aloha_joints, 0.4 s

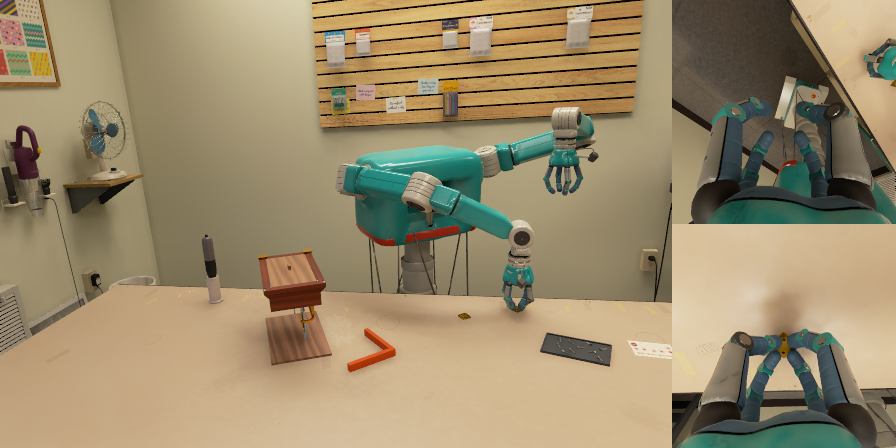R joints 99 6 -110 51 -62 63 47, 516 27 21, 0 0 -100, -99 -16 0, 13, tips 0 -12 120, 14 0 121, 0 14 121, -14 0 121. L joints 93 75 -60 111 -69 103 30, 406 281 307, 0 0 -100, 87 -50 0, 39, tips 0 26 123, 26 0 123, 0 -26 123, -26 0 123. Torso joints 380. Base. Camera 1512 -860 643, -91 32 -27, 35 93 -7
[1.628, 1.311, -1.052, 1.932, -1.198, 1.802, 0.527, 0.31, 0.000, 0.026, 0.123, 0.026, 0.000, 0.123, 0.000, -0.026, 0.123, -0.026, 0.000, 0.123, 1.729, 0.098, -1.920, 0.881, -1.075, 1.105, 0.824, 0.10, 0.000, -0.012, 0.120, 0.014, 0.000, 0.121, 0.000, 0.014, 0.121, -0.014, 0.000, 0.121, 0.380, 0.000, 0.000, 0.000]

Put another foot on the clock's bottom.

[1.635, 1.308, -1.046, 1.917, -1.188, 1.808, 0.522, 0.31, 0.000, 0.026, 0.123, 0.027, 0.000, 0.124, 0.000, -0.026, 0.124, -0.026, 0.000, 0.124, 1.738, 0.104, -1.917, 0.892, -1.073, 1.109, 0.828, 0.00, 0.000, -0.002, 0.114, -0.005, 0.000, 0.110, 0.000, -0.005, 0.110, 0.005, 0.000, 0.109, 0.380, 0.000, 0.000, 0.001]
